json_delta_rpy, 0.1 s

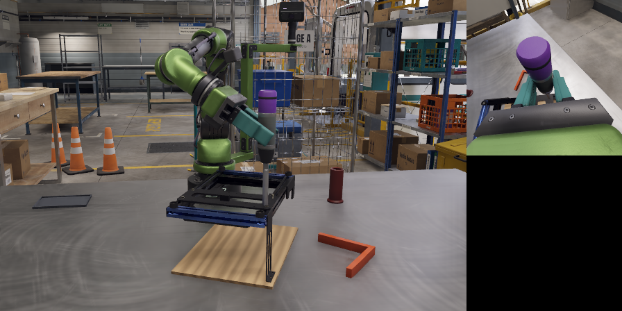R 422 -363 284, 77 30 -56, 38 -93 2, 35. Camera 859 -1052 431, -58 78 -22, 80 60 0

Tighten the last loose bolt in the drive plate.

{"arm": {"position": {"x": 0.0, "y": 0.0, "z": 0.5}, "grip": 0.28}}
